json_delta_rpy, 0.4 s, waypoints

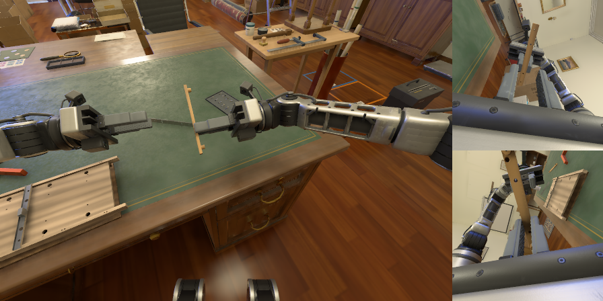R 412 56 187, -27 96 -2, 50 13 -86, 12. L 416 173 207, 26 -97 -1, -48 -14 87, 29. Base. Head 0 50. Camera 117 0 466, 64 0 -77, 0 -100 0

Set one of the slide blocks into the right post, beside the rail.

{"right": {"position": {"x": -0.6, "y": 1.5, "z": 0.0}, "rotation": {"roll": 0.5, "pitch": 0.8, "yaw": -0.9}, "grip": 0.00}, "left": {"position": {"x": 22.5, "y": -87.5, "z": 1.0}, "rotation": {"roll": -0.4, "pitch": -0.5, "yaw": 0.1}}, "head": {"pan": 0.0, "tilt": -0.1}}
